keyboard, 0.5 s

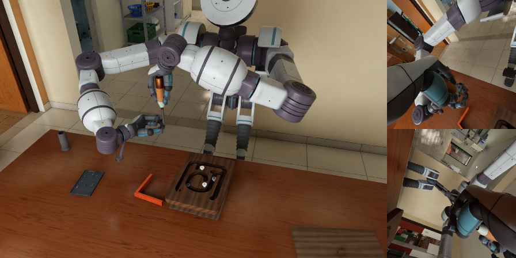R -131 724 1099, 100 4 7, -7 -9 99, 0, tips 25 51 133, 28 67 134, 9 55 82. L -137 593 1101, -3 100 -7, 64 -4 -77, 25, tips 21 -33 153, 34 -77 154, 8 -78 154. Base. Camera 971, -1 56 83, 100 2 0

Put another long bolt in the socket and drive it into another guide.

L> f12 w1 x15 thumb 1 0 0
